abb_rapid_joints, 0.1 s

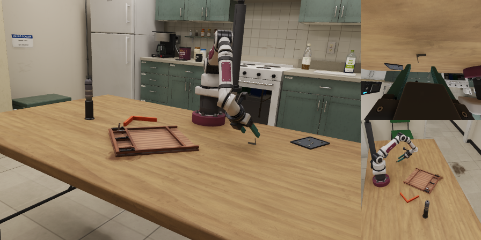R joints -33 60 83 5 96 -3, 206 295 56, -76 15 -63, -21 -98 1, 55. Camera 1334 661 406, -82 -51 -26, -54 84 5
MoveAbsJ [-33.3,60.0,82.9,4.9,96.5,-2.9], vmax, fine, tool0;
g_MoveTo 55.0;

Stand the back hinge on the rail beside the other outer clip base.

MoveAbsJ [-33.7,60.7,82.6,5.8,96.3,-3.1], vmax, fine, tool0;
